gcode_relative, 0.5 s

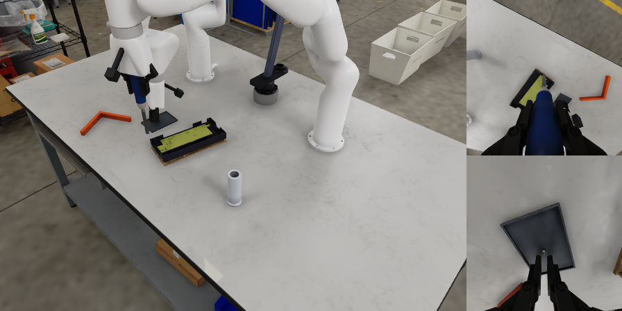R 416 -186 39, 12 -5 -99, 41 91 0, 9. L 558 -5 295, -1 -1 -100, 40 -91 1, 34. Camera 1011 800 818, -54 -52 -66, -70 72 0

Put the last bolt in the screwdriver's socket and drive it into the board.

T1 G91 G1 X-0.2 Y-0.3 Z-7.9 A-0.1 B0.2 C0.7 S9.4
T2 G91 G1 X0.0 Y0.0 Z0.0 A0.0 B0.0 C0.0 S0.0
